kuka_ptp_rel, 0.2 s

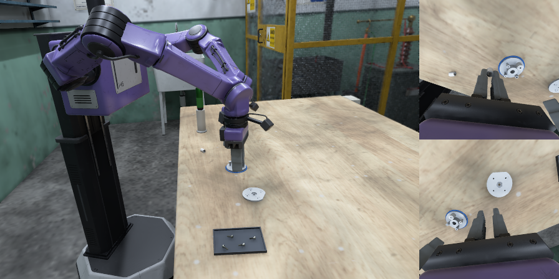R joints 117 30 37 86 -43 -66 -122, 569 -229 76, 3 0 -100, -6 -100 0, 20. L joints 102 -4 55 64 -29 -79 -69, 511 -61 65, -15 -7 -99, 57 -82 -3, 13. Torso joints 700. Camera 683 -969 469, -24 89 -38, 97 24 -5

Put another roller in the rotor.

R: PTP_REL {A1 0.14, A2 3.84, A3 -0.43, A4 0.12, A5 -1.31, A6 -0.71, A7 -2.44}
L: PTP_REL {A1 -5.75, A2 -6.43, A3 1.71, A4 -12.97, A5 2.31, A6 -6.33, A7 -8.12}
L: GRIP(8.3)
SET_torso({t1 1.9})
